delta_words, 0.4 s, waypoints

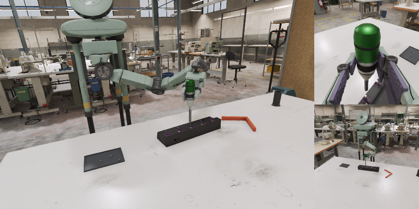R 125 218 699, -36 33 -88, -93 0 37, 37. Base. Camera 429, -2 34 94, 100 6 0

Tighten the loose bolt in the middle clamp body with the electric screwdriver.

R right 3 away 2 tipnear 1 close 16 B500500500
